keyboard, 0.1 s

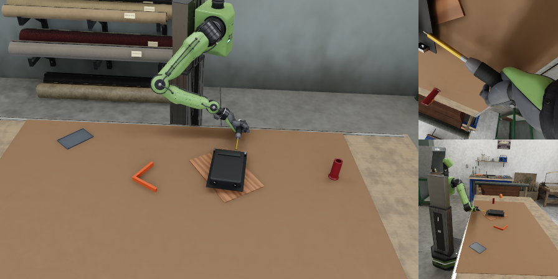R 266 1125 1616, 96 -14 -22, 16 99 5, 0, tips 35 63 103, 20 37 68, 6 37 68, -10 33 62. Base. Camera 1953, 3 60 80, 100 -4 0

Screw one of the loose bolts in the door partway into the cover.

> r9 s1 i1 j2
